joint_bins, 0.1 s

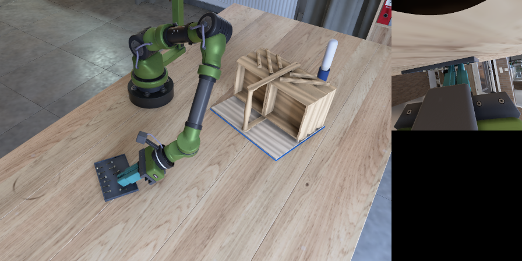R joints 1 60 -43 105 -42 53 -66, 209 -364 781, -61 -59 -52, 69 -72 0, 7. Camera 708 -728 1533, -41 59 -69, 82 57 1

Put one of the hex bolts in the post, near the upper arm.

128 127 128 128 128 128 128 0
